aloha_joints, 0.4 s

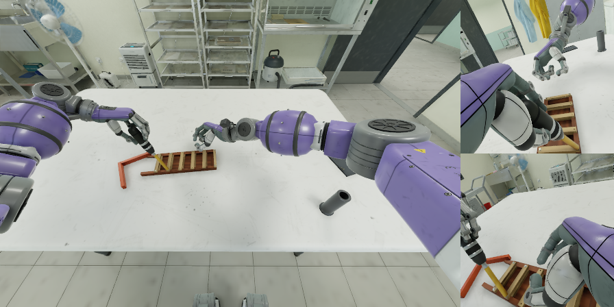R joints 99 21 -99 76 113 -13 28, 554 132 895, -29 75 -59, 94 35 -2, 8, tips 18 30 107, 18 63 108, 6 44 74, -10 40 66. L joints 78 45 -27 51 105 -94 -65, 544 309 937, -14 -38 -92, -42 86 -29, 22, tips 14 -25 124, 24 -62 125, 5 -62 126, -10 -43 56. Torso joints 429. Base. Head 0 50. Camera 164 0 1307, 64 0 -77, 0 -100 0
[1.353, 0.778, -0.478, 0.898, 1.835, -1.644, -1.138, 0.23, 0.014, -0.025, 0.124, 0.024, -0.062, 0.125, 0.005, -0.062, 0.126, -0.010, -0.043, 0.056, 1.723, 0.365, -1.734, 1.335, 1.977, -0.224, 0.483, 0.08, 0.018, 0.030, 0.107, 0.018, 0.063, 0.108, 0.006, 0.044, 0.074, -0.010, 0.040, 0.066, 0.429, 0.000, 0.000, 0.000, 0.000, 0.873]

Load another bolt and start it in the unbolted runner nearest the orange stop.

[1.436, 0.734, -0.489, 0.713, 1.833, -1.714, -1.206, 0.07, 0.017, -0.047, 0.118, 0.022, -0.053, 0.122, 0.006, -0.051, 0.122, -0.010, -0.043, 0.056, 1.768, 0.577, -1.749, 1.444, 1.915, -0.323, 0.454, 0.00, 0.019, 0.045, 0.098, 0.021, 0.044, 0.098, 0.006, 0.044, 0.071, -0.010, 0.040, 0.063, 0.429, 0.000, 0.000, 0.000, 0.000, 0.872]
